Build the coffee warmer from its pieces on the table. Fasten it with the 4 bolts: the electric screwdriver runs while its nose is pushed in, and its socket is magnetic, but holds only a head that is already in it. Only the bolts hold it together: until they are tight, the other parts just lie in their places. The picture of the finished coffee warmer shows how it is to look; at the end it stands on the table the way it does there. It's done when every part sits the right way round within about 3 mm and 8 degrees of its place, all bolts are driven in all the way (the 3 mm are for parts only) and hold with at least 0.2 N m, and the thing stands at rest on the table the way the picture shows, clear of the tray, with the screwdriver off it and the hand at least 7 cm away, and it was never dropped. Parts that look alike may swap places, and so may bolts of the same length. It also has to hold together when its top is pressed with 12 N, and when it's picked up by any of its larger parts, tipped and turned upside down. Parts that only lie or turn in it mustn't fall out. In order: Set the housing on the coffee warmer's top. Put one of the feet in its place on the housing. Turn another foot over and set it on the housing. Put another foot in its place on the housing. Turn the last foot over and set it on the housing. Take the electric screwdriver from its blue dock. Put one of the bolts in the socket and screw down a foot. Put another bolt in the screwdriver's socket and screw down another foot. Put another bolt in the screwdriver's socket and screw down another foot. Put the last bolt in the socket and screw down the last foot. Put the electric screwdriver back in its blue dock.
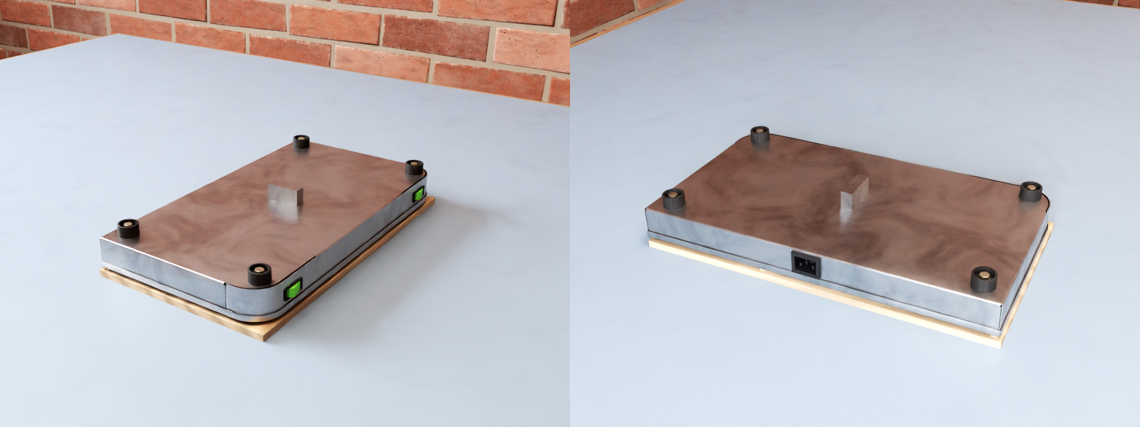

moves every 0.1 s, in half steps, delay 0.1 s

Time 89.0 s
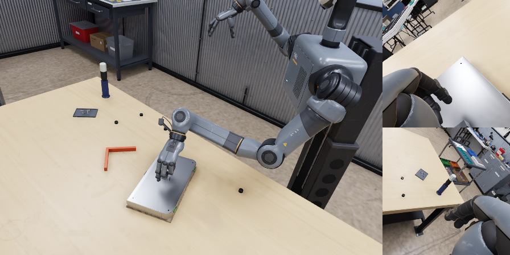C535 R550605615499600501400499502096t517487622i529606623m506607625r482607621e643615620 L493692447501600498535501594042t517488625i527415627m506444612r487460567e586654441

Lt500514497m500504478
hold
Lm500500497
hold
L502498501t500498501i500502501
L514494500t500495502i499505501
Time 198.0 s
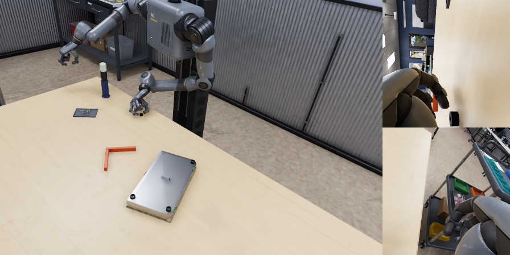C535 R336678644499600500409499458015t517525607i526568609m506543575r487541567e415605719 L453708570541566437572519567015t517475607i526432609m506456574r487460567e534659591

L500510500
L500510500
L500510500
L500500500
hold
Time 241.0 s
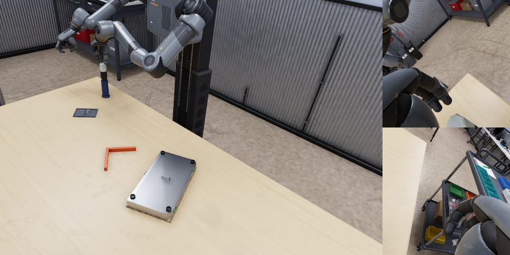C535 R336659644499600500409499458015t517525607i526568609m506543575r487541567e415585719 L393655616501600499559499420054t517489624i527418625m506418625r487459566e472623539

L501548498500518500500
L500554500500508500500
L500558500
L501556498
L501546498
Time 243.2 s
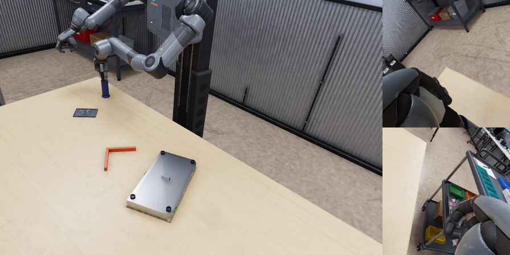C535 R336659644499600500409499458015t517525607i526568609m506543575r487541567e415585719 L393678617501600499546499411054t517489624i527418625m506418625r487459566e473625542

hold
hold
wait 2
L500502497
L500504497t500499500
L500504500t500494500i500505500m500505500
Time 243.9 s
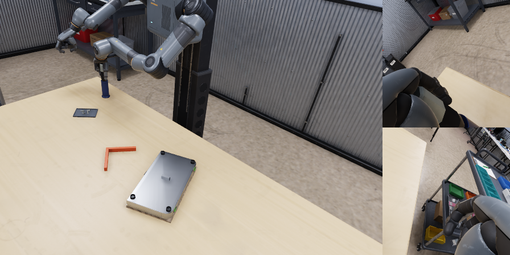C535 R336659644499600500409499458015t517525607i526568609m506543575r487541567e415585719 L393678616501600499547499411054t517489624i527418625m506418625r487459566e473625542

hold
Li500505500m500505500
Lt500496500i499506500m500505500
Lt500496500i499506500m500505500
Li499506500m500505500
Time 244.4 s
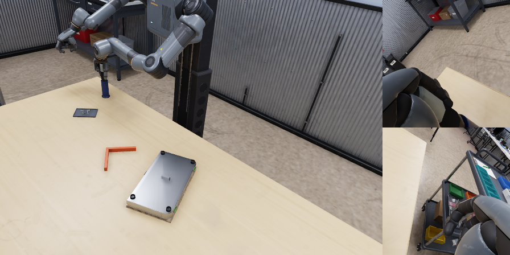C535 R336659644499600500409499458015t517525607i526568609m506543575r487541567e415585719 L393678616501600499547499411040t517482624i526426625m506425625r487459566e473625542

Lt500496500i499506500m500505500
Lt500496500i500502499m500505500
Lt500496500i500501499m500501500
Lt500496500m500499500
Lt500495500
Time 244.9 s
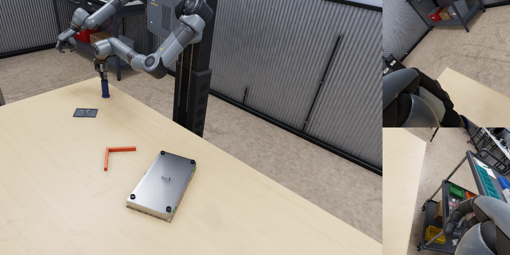C535 R336659644499600500409499458015t517525607i526568609m506543575r487541567e415585719 L393678617500600499547499411031t517476624i526428625m506429625r487459566e473625542

Lt500495500
Lt500493498i500504499m500505498
Lt502480494i499512498m500512496r500500498
Lt504467486i499518495m500518493r500500497
Lt504465485i498520494m500518493
Lt504464484m500518493r500500497
Lr500500497
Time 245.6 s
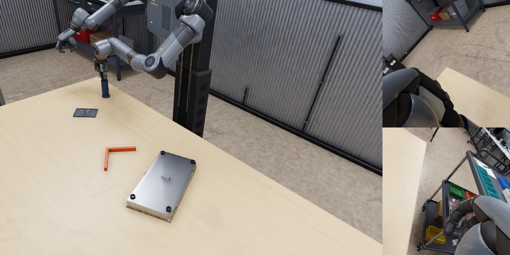C535 R336659644499600500409499458015t517525607i526568609m506543575r487541567e415585719 L393678616501600499547499412026t517472623i526430624m506431624r487459564e473625542

L501494498i498520494
L501480498r500500497
L500460500m500519493
L500442500r500499497
L502436501t506465485
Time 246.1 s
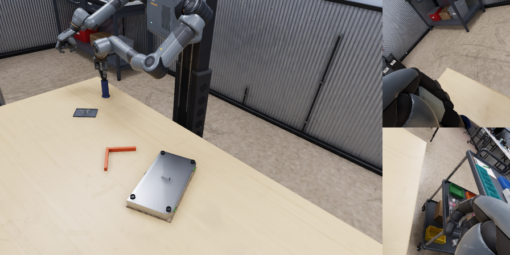C535 R335659644499600500409500458015t517525607i526568609m506543575r487541567e415585719 L393674616501600499547499412025t516472623i526430624m506430624r487459559e473624541

L502438501r500499498
L500436500r500499499
L500432500t506465484r500499499
L500432500
L500432500
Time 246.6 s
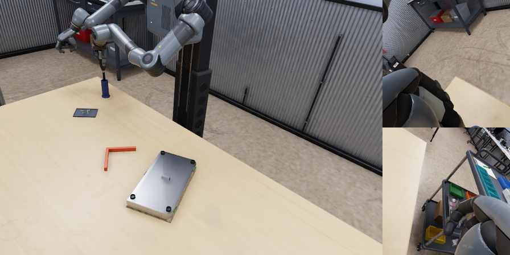C535 R336659644499600500409500458015t517525607i526568609m506543575r487541567e415585719 L393659616501600499547499411025t516472623i526430624m506431624r487458557e470621538

L502442501
L502458501
L500474500
hold
hold
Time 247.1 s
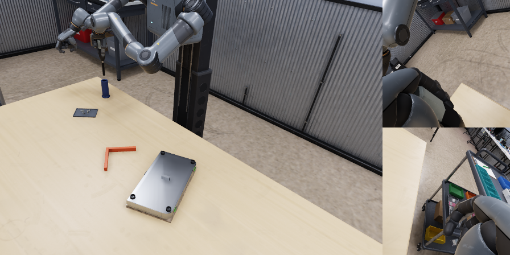C535 R336659644499600500409499458015t517525607i526568609m506543575r487541567e415585719 L393645616501600499546499411025t517472623i526430625m506431624r486457557e467617537

hold
hold
hold
hold
hold
hold
hold
hold
hold
hold
hold
hold
Lm500518493
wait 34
Lt506465485
hold
hold
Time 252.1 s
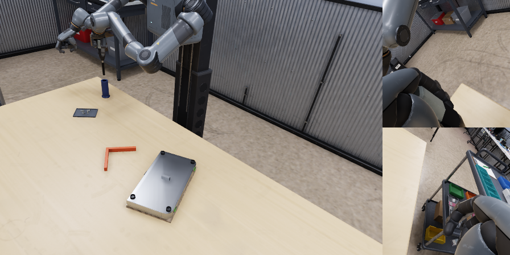C535 R336659644499600500409500458015t517525607i526568609m506543575r487541567e415585719 L393645616501600499546499411025t517472623i526430625m506431624r486457557e467617537

hold
Lm500517493
Lt504465484
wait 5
Lt503465485
hold
hold
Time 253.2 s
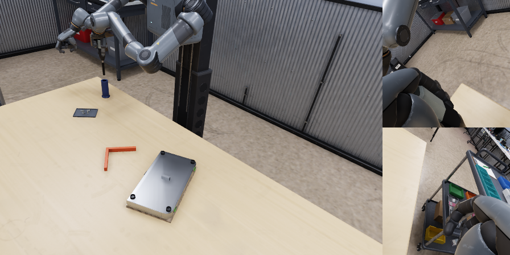C535 R336659644499600500409500458015t517525607i526568609m506543575r487541567e415585719 L393645616501600499546499411025t518472623i526430625m506431624r486457557e467617537

hold
hold
hold
hold
hold
hold
hold
hold
hold
Lt505465485
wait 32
Rt500501500i500499500 L501496498i498521493
R506504487500498500500t500502500i500498499 L505496486500494500500
R514512473500494500500t501505499i500495498m500500498r500500498 L509498467500486500500e520502472
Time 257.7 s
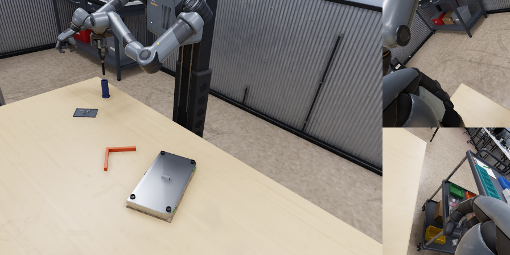C535 R336659643499600500409500458014t517525607i526568609m506543575r487541567e415585719 L393644616501600499547499412025t517472623i526430625m506431624r486457557e467617537

R524524451500490500500t501507498i500493497m500500497r500500497 L514498442502476501500
R534534431500488500500t501508498i500493498m500500497r500500497 L518498422502468501500
R540538418499486502500m500500497r500500497 L522498413500462500500
R541538417499484502500t500504499i500497499m500500497r500500497 L522496413500462500500
R540540418497484500500t500503500i500497500m500500497r500500497 L522496413500462500500
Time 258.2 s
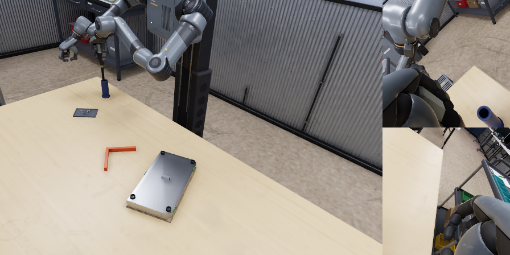C535 R343667627499600500414499448001t519534605i525559606m506544571r487541563e412595715 L397644598500600500569500428025t517472623i526430624m506431624r486457557e478620527

R539540420497484500500t500503499i500496499m500500497r500500497 L522496413500462497500
R539540420500486500500t500503500i500496500m500500497r500500497 L522498413500462497500
R539540417500486500500t499497502i500503503m500500499r500500499 L520498412500462500500
R539540417497484500500m500500506r500499506 L520498412500462500500
R540540418497484500500t499496502r500499506 L522496413498462499500
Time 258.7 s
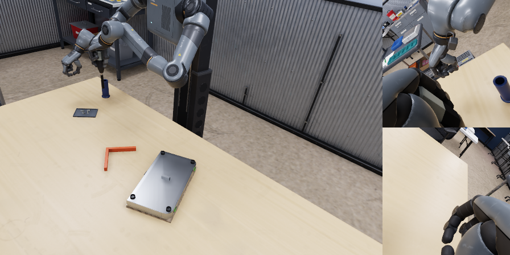C535 R354678605499600500422499437000t518536606i525557608m506544567r487541559e409611703 L403644574501600500590500456025t517472623i526430624m506431624r486457557e496623519

R539540420499484502500m500500506r500500506 L523496416498464499500
R539544420499484502500 L523496416498464499500
R537548423497484500500e497538442 L521498414500462500500
R536554425498484499500 L520498412500462500500
R533556433500486500500 L520498412497462500500
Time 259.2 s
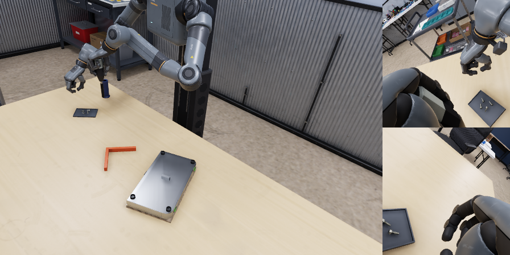C535 R364690584499600498433498426002t517533608i525559609m506543575r487540566e408624688 L409644551501600501599499490025t517472623i526430624m506431624r486457557e511623516

R529556442499488502500 L519498413498462499500
R520546458497490500500 L521498414500462500500
R515532472497492500500 L522498413500462500500
R508516486 L523496416498464499500
R502506497 L520496419498464499500
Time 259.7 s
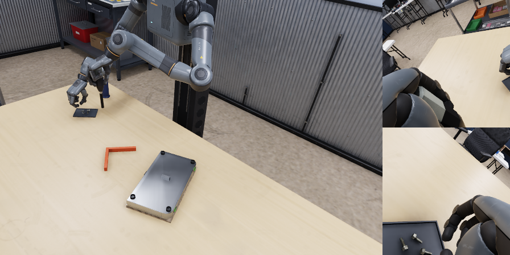C535 R370703571499600498441497420002t517533608i525559609m506543575r487540567e409631675 L414644527501600501597499525025t517472623i526430624m506431624r486457557e522622515

L516496435500470500500
L509498455499480502500
L506498477497490500500
L503498492498496499500
hold
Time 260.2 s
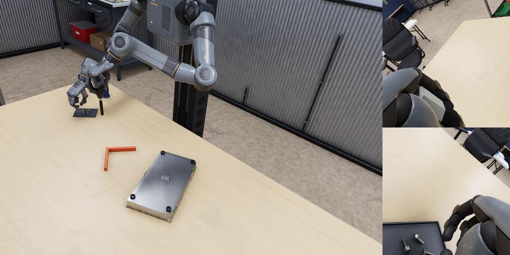C535 R370703571498600497440497420002t517533608i525559609m506543575r487540567e410632675 L417644514501600501590499544025t517472623i526430624m506431624r486457557e526622515

hold
hold
Lt506465485
hold
Lt505465485
hold
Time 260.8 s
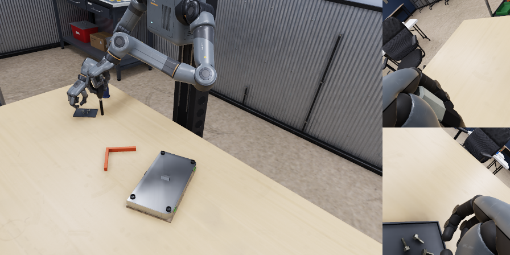C535 R370703571498600497440497420002t517533608i525559609m506543575r487540567e410631675 L417644514501600501590499544025t518472623i526430624m506431624r486457557e525622515

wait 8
Lm500517494
Lt503465485
hold
Lm500517493
Lt505465485
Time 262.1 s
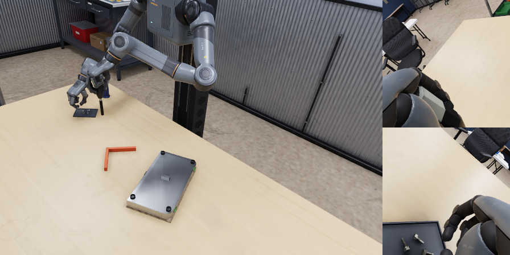C535 R370703571498600497440497420002t517533608i525559609m506543575r487540567e410631675 L417644514501600501590499544025t517472623i526430624m506431625r486457557e525622515

hold
hold
hold
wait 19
R503504500500502500500
R506508499
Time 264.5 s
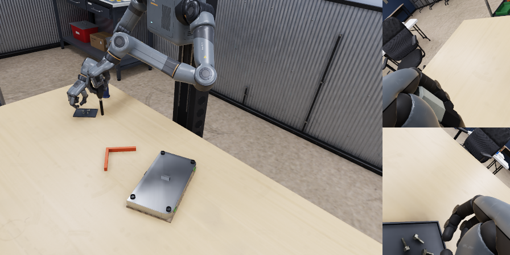C535 R370703571498600497440497420002t517533608i525559609m506543575r487540567e410631675 L417644514501600501590499544025t517472623i526430624m506431625r486457557e525622515

R506510499500504500500
R504510501500504500500
R504510501500504500500 Lt506465485
R504510501500504500500
R503510500500504500500
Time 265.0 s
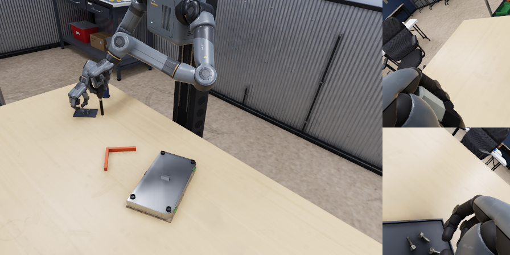C535 R371706571499600498438497422002t517533608i525559609m506543575r487540567e412633673 L417644514501600501590499544025t517472623i526430624m506431625r486457557e525622515

R503510500500504500500
R503508500 Lt504465485
R503508500500502500500
R503508500
R502508501
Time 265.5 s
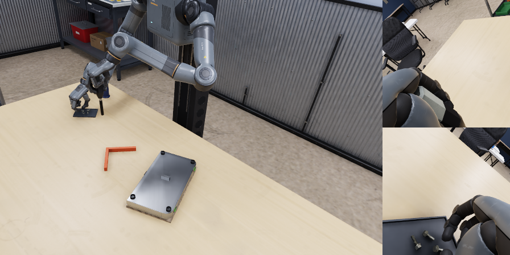C535 R372708570499600498436497424002t517533608i525559609m506543575r487540567e414635672 L417644514501600501590499544025t518472623i526430624m506431625r486457557e525622515

R502508501
R502508501
R500508500
R500508500
R500508500
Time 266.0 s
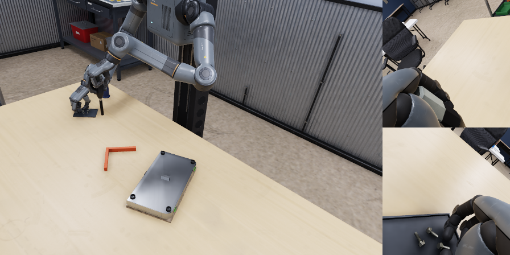C535 R372710570499600498435497424002t517533607i525559609m506543575r487540567e415635671 L417644514501600501590499544025t518472623i526430624m506431625r486457557e525622515

R500500500
R500498503
hold
hold
hold
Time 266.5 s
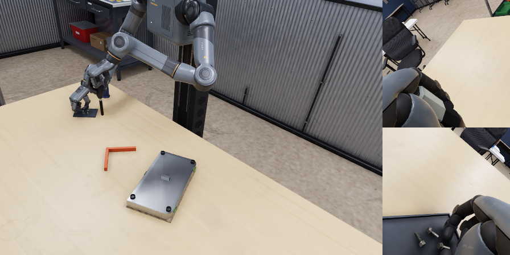C535 R372710571499600498435497424002t517533607i525559609m506543575r487540567e415635671 L417644514501600501590499544025t518472623i526430624m506431625r486457557e525622515

R500500500
Lt504465485
hold
R500502500t500501500
Rt500505500i500495500
hold
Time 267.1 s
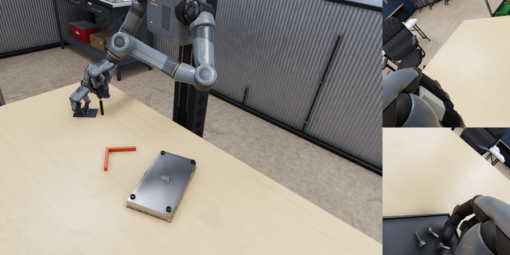C535 R372710570499600498435497424002t517533607i525559609m506543575r487540567e415635671 L417644514501600501590499544025t517472623i526430624m506431625r486457557e525622515

Ri500495500
Rt500503500i500495500
Rt500503500i500496500
Rt500503500
Rt500500499i500499499 Lt504466485
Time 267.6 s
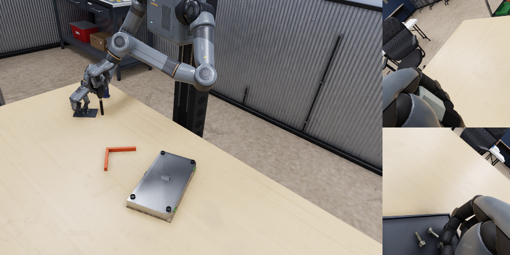C535 R372711570499600498435497424000t517538607i524552609m506543575r487540567e415635671 L417644514501600501590499544025t517472623i526430624m506431625r486457557e525622515

Rt501502498i500497497m500500498r500500498
R500498503m500500497r500500497
R502488501t501503499i500496498m500500497
R500478500m500500497r500500497
R500472500m500500497
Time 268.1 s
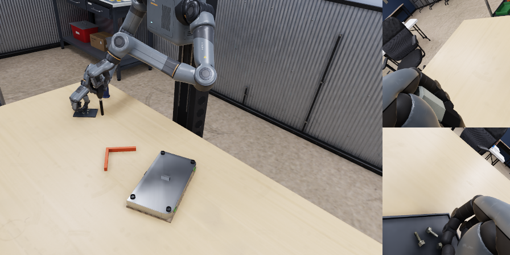C535 R372710571499600498435497424000t517539606i524552608m506543572r487540564e415635672 L417644514501600501590499544025t517472623i526430624m506431625r486457557e525622515

R500472500r500501498
R500474500m500500498r500501498
R500480500
hold
hold
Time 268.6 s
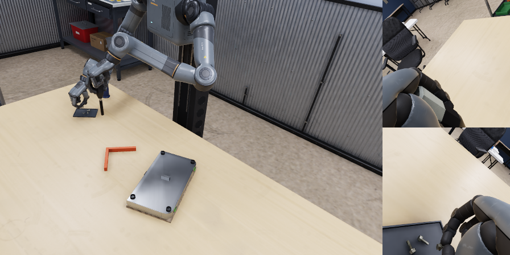C535 R372703571498600498436497424000t517539607i524551609m506544568r487541561e413634674 L417644514501600501590499544025t517472623i526430624m506431625r486457557e525622515

hold
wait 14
Lt504466485
hold
hold
hold
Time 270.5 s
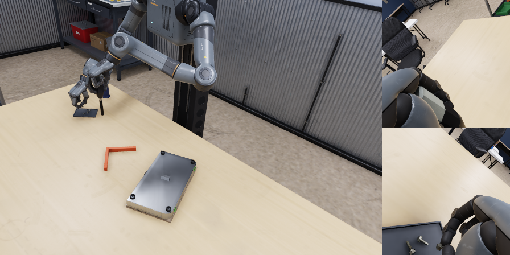C535 R372703570499600498435497424000t517539607i524551609m506544568r487541560e413634674 L417644514501600501590499544025t517472623i526430624m506431625r486457557e525622515

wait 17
R506490495501500496500 L500494503
R513478485500502490500 L500490503
R517470480499506480500 L499486504
R518470478500508468500 L498482506
R518472481501508464500 L497476508
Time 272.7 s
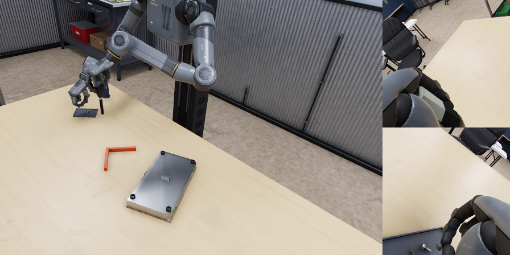C535 R374700569504600498434501424000t517539607i524551609m506544568r487541560e412633672 L417643514501600501590499544025t517472623i526430624m506431625r486457557e525621515

R519472479499508463500 L496472509
R519474479500508461500 L496468509
R518474478499506460500 L498464510
R521478478498506462500 L496462512
R523480477496508463500 L492462514500502500500
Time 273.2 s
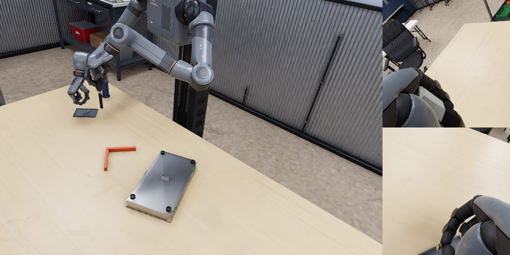C535 R380693563537593496433523430000t517539607i524551609m506544568r487541560e406631667 L417636516501600501590499544025t517472623i526430624m506431625r486457557e521620513

R526482474496508463500 L491466516500506500500
R526484474495508462500 L493470517500508500500
R527486472494508464500 L493478517500510500500
R528488473494508464500 L494484515500514500500
R530488472492508463500 L494490515500514500500
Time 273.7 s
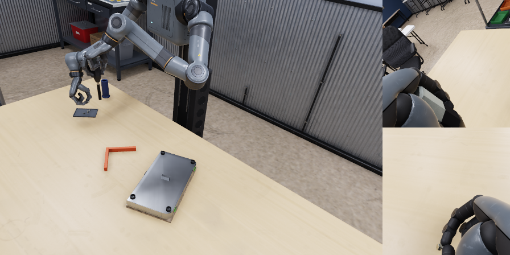C535 R388687555568572488441545433000t517539607i524551609m506544568r487541560e405632660 L414628521501600501592499539025t517472623i526430624m506431625r486457557e516619512

R527486472493508461500 L495492514500514500500
R530486472495508462500 L494496515502514501500
R530486472494508464500 L495498514502514501500
R531488473494508464500 L496502517500514500500
R531486470492508463500 L493506520500514500500
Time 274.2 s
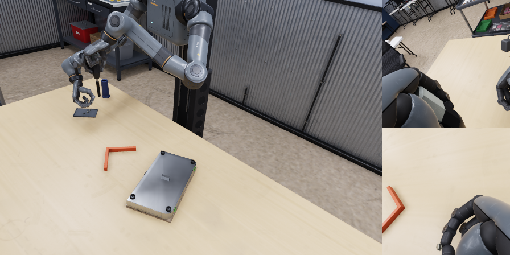C535 R397683547588543479454559434000t517539607i524551609m506544568r487541560e408634653 L413627525501600501597499526025t517472623i526430624m506431625r486457557e515618511

R532484471492508463500 L491510523500512500500
R531484473494508464500 L491510523502510501500
R531486473494508464500 L492510521
R532486471493508465500i500496498 L495510518500504500500
R530484472494506474500 L495508514t505466486
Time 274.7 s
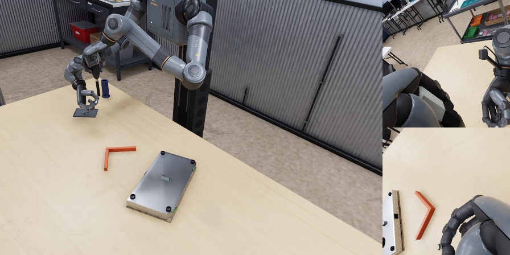C535 R404678540595513471470567432000t517539607i524551609m506544568r487541560e412636646 L411629530501600501599499516025t517472623i526430624m506431625r486457557e513619512

R524484476497502483500 L496508509
R516490484 L497506508
R506496495 L498502506
L499500504
hold
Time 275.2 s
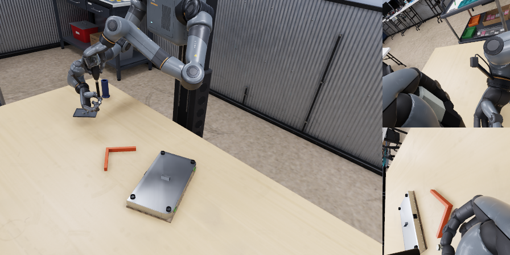C535 R410674533595496468480569431000t517539607i524551609m506544568r487541560e415636642 L409632533501600501599499515025t517472623i526430624m506431625r486457557e512620513

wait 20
Ri500496497
hold
hold
hold
hold
hold
hold
hold
hold
hold
Lt506466486
hold
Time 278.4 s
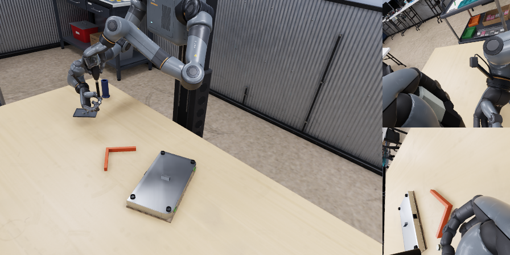C535 R410674534595496468480569431000t517539607i524551609m506544568r487541560e415636642 L409632533501600501599499515025t517472623i526430624m506431625r486457557e512620513

hold
Lt504466485
hold
hold
hold
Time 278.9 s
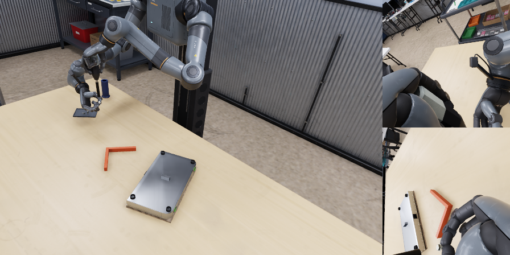C535 R410674534595496468480569431000t517539607i524551609m506544568r487541560e415636642 L409632533501600501599499515025t518472623i526430624m506431625r486457557e512620513

hold
hold
Lt503466486
Rt501502500
hold
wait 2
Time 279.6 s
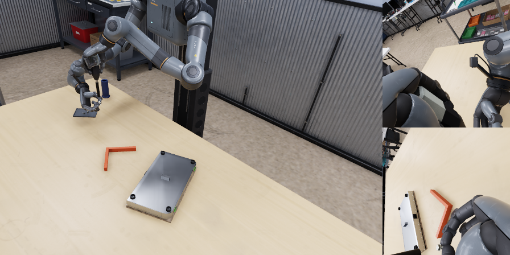C535 R410674534595496468480569431000t517539607i524551609m506544568r487541560e415636642 L409632533501600501599499515025t517472623i526430624m506431625r486457557e512620513

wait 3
R500498500 L502504501
R500494500 L502512501
R500492500 L502514501
R502494501 L500508500
R502494501 L500504500
